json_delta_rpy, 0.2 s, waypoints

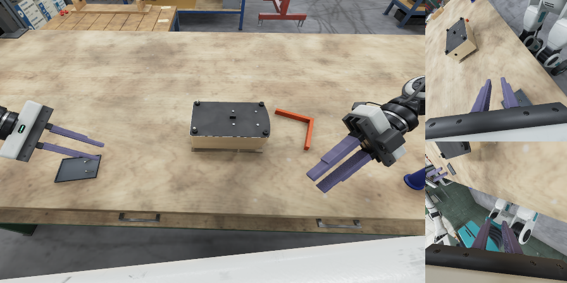R 292 -252 891, -41 76 -50, -45 -65 -62, 30. L 451 284 837, 3 -70 -72, -88 32 -34, 26. Base. Head -5 55. Camera 142 -7 1277, 58 -5 -82, -9 -100 0

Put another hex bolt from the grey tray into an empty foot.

{"right": {"position": {"x": 0.0, "y": 0.1, "z": -0.1}}, "left": {"position": {"x": -14.5, "y": 30.0, "z": -9.1}, "rotation": {"roll": 0.8, "pitch": 11.8, "yaw": 9.8}}}
